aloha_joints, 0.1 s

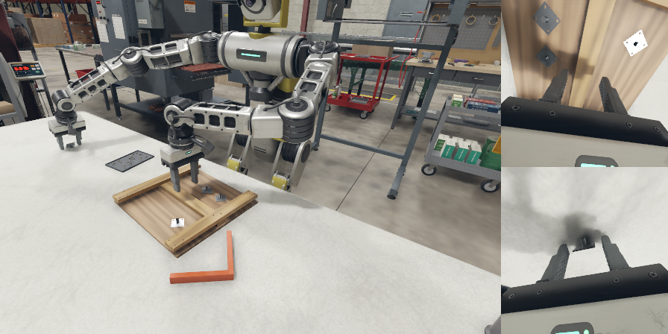R joints 76 51 -119 33 96 -57 -98, 473 -638 17, -1 -37 -93, 100 -4 0, 54. L joints 69 15 -85 87 70 -89 156, 435 14 70, 0 0 -100, 100 -10 0, 52. Torso joints 399. Base. Camera 857 522 481, -73 -49 -48, -58 82 4
[1.210, 0.265, -1.477, 1.517, 1.223, -1.546, 2.715, 0.47, 1.334, 0.887, -2.077, 0.578, 1.672, -0.986, -1.715, 0.49, 0.399, 0.000, 0.000, 0.000]

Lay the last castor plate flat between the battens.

[1.209, 0.264, -1.477, 1.517, 1.223, -1.546, 2.715, 0.47, 1.334, 0.887, -2.076, 0.577, 1.673, -0.987, -1.716, 0.15, 0.399, 0.000, 0.000, 0.000]
